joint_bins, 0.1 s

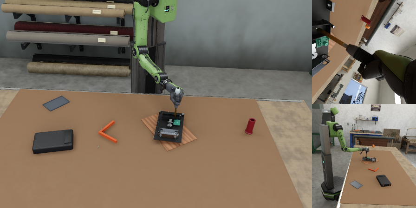R joints 7 10 79 -2 -77, 636 -282 967, 77 -63 -11, 63 77 -2, 0, tips 35 63 103, 20 37 68, 5 37 67, -9 34 62. Torso joints 838. Base. Camera 1659 -1142 1953, -65 46 -60, 55 84 4

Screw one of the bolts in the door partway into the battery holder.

127 128 129 128 128 0 128 128 128 128 128 128 128 128 128 128 128 128 128 128 128 128
